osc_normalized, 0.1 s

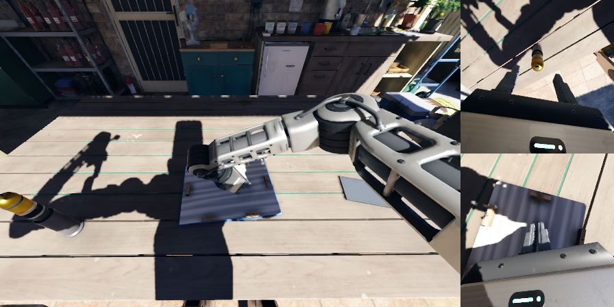R 396 -46 40, 21 -58 -79, -83 -53 17, 6. L 257 461 241, -1 0 -100, -69 -72 0, 68. Base. Head 1 47. Camera 120 2 480, 68 1 -73, 2 -100 0

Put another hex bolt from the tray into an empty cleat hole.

[-0.037, -0.008, 0.013, 0.045, 0.172, 0.075, 1.00, 0.000, 0.000, 0.000, 0.000, 0.000, 0.000, -0.24, 0.000, 0.000, 0.000, 0.000, 0.000]
